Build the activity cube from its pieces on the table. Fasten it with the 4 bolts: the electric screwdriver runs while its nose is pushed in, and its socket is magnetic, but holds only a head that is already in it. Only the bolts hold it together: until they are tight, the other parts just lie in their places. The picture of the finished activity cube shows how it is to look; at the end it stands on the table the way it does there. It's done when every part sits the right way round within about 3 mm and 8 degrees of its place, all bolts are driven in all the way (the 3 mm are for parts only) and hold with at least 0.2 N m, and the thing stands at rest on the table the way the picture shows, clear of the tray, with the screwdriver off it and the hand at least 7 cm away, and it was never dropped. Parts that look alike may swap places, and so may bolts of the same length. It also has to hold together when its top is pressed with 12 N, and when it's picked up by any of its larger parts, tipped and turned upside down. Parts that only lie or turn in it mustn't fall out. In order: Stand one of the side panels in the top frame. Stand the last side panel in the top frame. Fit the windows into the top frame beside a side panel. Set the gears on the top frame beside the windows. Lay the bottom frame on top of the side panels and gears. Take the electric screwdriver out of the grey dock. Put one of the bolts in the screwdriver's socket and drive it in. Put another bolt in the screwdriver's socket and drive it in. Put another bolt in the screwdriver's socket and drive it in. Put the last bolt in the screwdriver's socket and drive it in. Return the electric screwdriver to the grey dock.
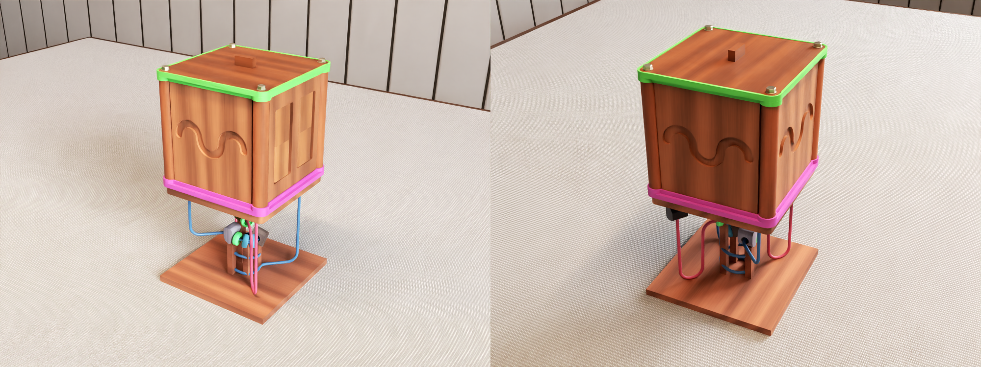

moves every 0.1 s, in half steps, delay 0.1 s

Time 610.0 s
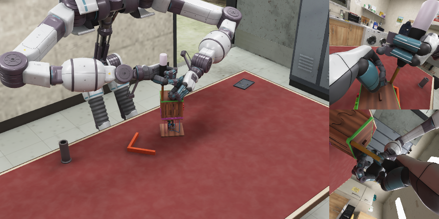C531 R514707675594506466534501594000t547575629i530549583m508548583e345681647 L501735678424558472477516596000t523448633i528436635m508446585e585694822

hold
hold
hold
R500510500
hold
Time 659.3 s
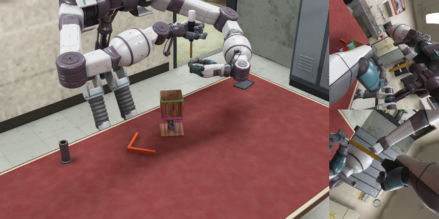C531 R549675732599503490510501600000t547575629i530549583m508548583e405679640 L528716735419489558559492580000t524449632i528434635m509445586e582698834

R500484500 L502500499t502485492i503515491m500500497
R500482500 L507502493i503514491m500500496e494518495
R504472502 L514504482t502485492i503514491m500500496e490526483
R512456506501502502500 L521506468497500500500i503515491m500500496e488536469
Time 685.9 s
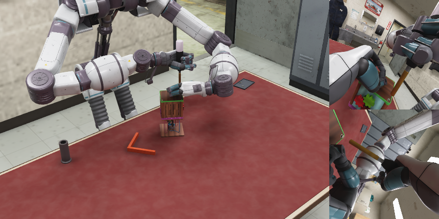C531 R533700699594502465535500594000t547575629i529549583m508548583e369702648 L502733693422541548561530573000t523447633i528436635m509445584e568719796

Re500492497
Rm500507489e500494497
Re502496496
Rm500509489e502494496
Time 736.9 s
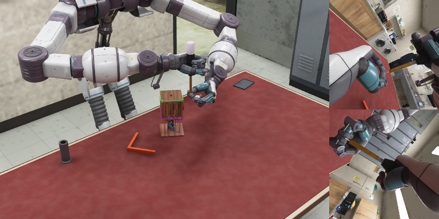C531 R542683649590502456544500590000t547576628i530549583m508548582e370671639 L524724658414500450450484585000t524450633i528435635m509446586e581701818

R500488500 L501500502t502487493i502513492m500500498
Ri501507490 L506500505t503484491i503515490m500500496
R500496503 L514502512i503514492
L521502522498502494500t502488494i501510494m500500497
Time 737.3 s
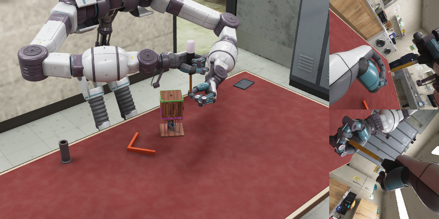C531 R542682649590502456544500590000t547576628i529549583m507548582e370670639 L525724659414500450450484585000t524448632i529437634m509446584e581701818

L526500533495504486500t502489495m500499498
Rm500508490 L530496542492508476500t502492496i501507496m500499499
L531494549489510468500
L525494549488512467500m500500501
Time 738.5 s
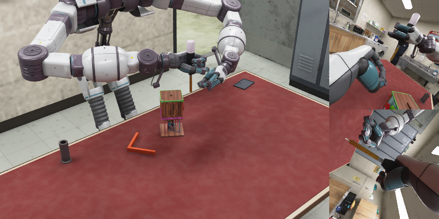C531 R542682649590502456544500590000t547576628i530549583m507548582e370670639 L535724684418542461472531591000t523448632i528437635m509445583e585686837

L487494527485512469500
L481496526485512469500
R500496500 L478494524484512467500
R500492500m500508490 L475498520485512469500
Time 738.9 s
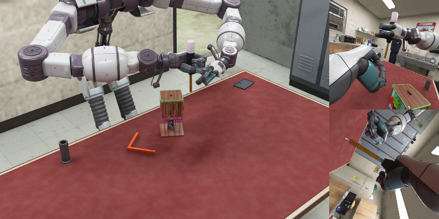C531 R542681649590502456544500590000t547576628i530549583m508548582e370670639 L532723690426556462489546588000t523448632i528437635m509445583e586683842

R502482499 L474498519485512469500
R506470495 L468498518483512470500
R514458492 L464498516483512470500
R528454497500496503500 L461500511483512470500
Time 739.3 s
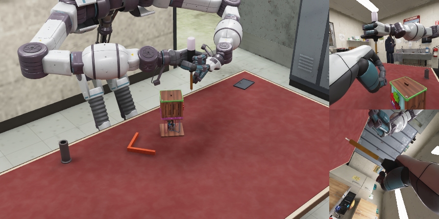C531 R543677648590502456544500590000t547576628i530549583m508548582e370667638 L527724694437567459508557582000t523448632i528437635m509445583e585681844

R533462505501492504500m499508490 L459500508483512470500
R517498527501492504500 L456502507483514470500
R493534549502494503500 L454502504482514471500
R473554559501496502500 L448502500481512470500
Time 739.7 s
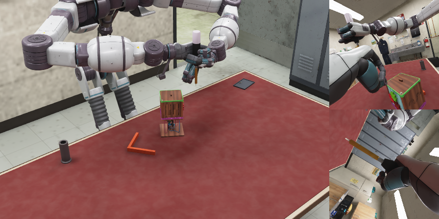C531 R548673652592503460540501592000t547576628i530549583m507548582e376658637 L519724696449574456528563572000t523448632i528437635m509445583e586680844

R468554558500496500500 L444502498481512470500
R465556557501496502500 L442506498482514471500
R468560558501496502500 L441510493482514471500
R468560555501496502500 L439512490480512472500
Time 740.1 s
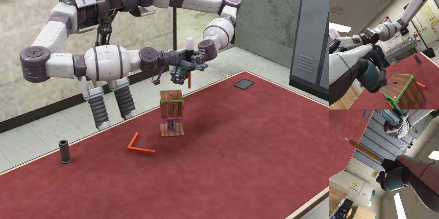C531 R541685665593503463537500593000t547576628i530549583m507548582e372671639 L507726695461576449548564559000t523448632i528437635m509445583e586681840

R467560551 L439516487481512474500
R473552541m500508490 L443520486485510479500
R479542532500498500500 L455522488489506485500
R488530521 L473522493494504492500
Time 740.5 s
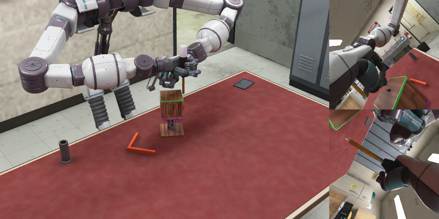C531 R536697674593503464536500593000t547576628i530549583m507548582e366685642 L495729692470575441563562547000t523448632i528437635m509445583e588680830

R494520509 L486518498
R498510504 L496512501
hold
L500500500
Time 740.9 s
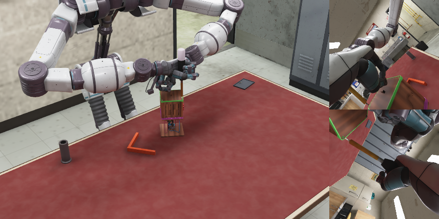C531 R534701676594502465535500594000t547576628i530549583m507548582e365690644 L493733691471575441565561545000t523448632i528437635m509445583e587681826

R500498500m501508490
hold
hold
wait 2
R500498500500500503500m500508490
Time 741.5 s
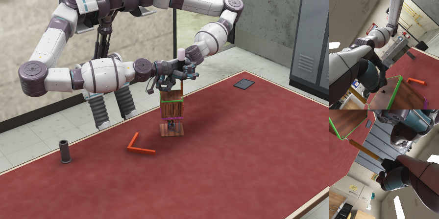C531 R534701676594502465535500594000t547576628i530549583m508548582e365690644 L493733691471575441565561545000t523448632i528437635m509445583e587681826

hold
hold
hold
hold
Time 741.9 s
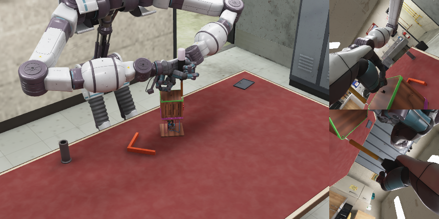C531 R535701676594503465535501594000t547576628i530549583m508548582e365690644 L493733691471575441565561545000t523448632i528437635m509445583e587681826

hold
Rm499508490
hold
hold
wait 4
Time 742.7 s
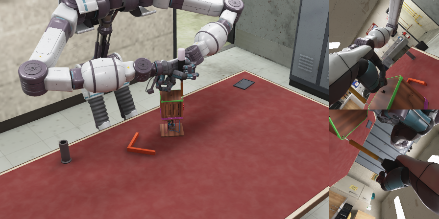C531 R535701676594503465535501594000t547576628i530549583m507548582e365690644 L493732691471575441565561545000t523448632i528437635m509445583e587681826

hold
Rm500508490
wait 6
Rm501508490
hold
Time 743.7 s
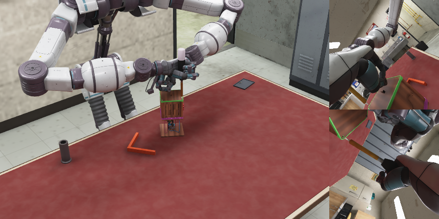C531 R535701676594503465535501594000t547576628i530549583m507548582e365690644 L493732691471575441565561545000t523448632i528437635m509445583e587681826

hold
Ri500506489
R498500501
R499502498
R499504498m500508490
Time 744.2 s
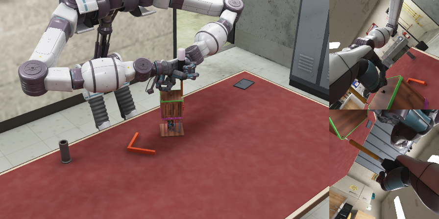C531 R534701676594503465535501594000t547576628i529549583m508548582e365690644 L493732691471575441565561545000t523448632i528437635m509445583e587681826

hold
R500500500
hold
Ri501506490
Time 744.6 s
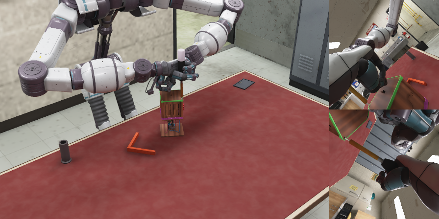C531 R534702676594503465535501594000t547576628i529549583m507548582e365690644 L493732691471575441565561545000t523448632i528437635m509445583e587681826

hold
hold
Rm499508490
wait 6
Rm500508490
hold
hold
hold
hold
Rm501508490
hold
hold
hold
hold
Ri501506490
hold
hold
Rm500508490
hold
hold
hold
R500502503m499508490
hold
hold
R500500500
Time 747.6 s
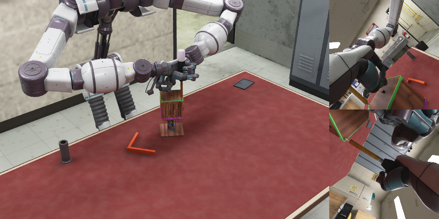C531 R534702676594503465535501594000t547576628i530549583m507548582e365690644 L493733691471575441565561545000t523448632i528437635m509445583e587681826

R500502500
R500504500
hold
R500502500
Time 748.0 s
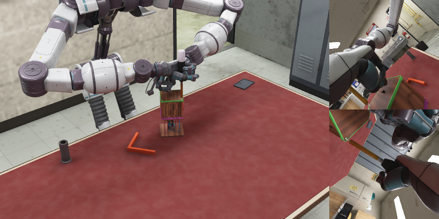C531 R534703676594503465535501594000t547576628i530549583m507548582e365691644 L493732691471575441565561545000t523448632i528437635m509445583e587681826

hold
Rm500508490
hold
hold
hold
hold
hold
Rm501508491
hold
hold
hold
Rm500508490
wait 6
Rm499508490
hold
hold
hold
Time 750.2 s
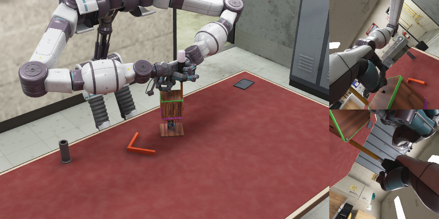C531 R534703676594503465535501594000t547576628i530549583m507548582e365691644 L493732691471575441565561545000t523448632i528437635m509445583e587681826

hold
hold
Rm500508490
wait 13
Rm501508490
hold
hold
hold
hold
hold
Rm500508489
hold
hold
hold
Rm499508490
hold
hold
hold
hold
hold
Rm500508490
hold
hold
hold
L500496500499500498500
L502490499499500496500
L503488498496502491500
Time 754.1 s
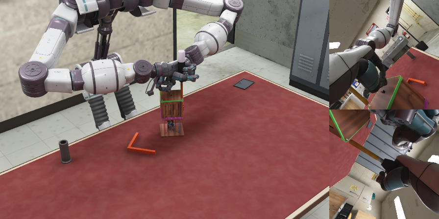C531 R534703676594503465535501594000t547576628i530549583m507548582e365691644 L493732691471575440565561545000t523448632i528437635m509445583e587681826

L505488494491504487500
L510492493486504481500
L513492491485504476500
L515496489484506474500
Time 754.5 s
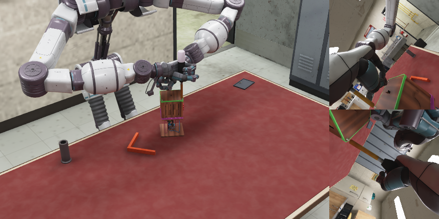C531 R534703676594503465535501594000t547576628i530549583m507548582e365691644 L494730690477573436572557540000t523448632i528437635m509445583e588676824

L516500488483506473500
L516506488483506473500
L516506488484506474500
Rm501508490 L516514488484504474500
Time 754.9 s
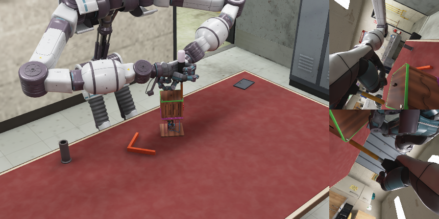C531 R534703676594503465535501594000t547576628i530549583m507548582e365691644 L498730687488568428583547530000t523448632i528437635m509445583e589672822

L516514488484504474500
L514516492486504478500
L511516495490504483500
Rm500508490 L506516498495502489500
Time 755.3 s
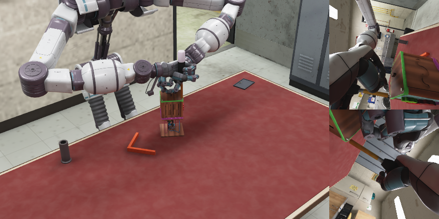C531 R534703676594503465535501594000t547576628i530549583m508548582e365691644 L501732684497561421591535522000t523448632i528437635m509445583e589670820

L502512499
L502506499
hold
hold
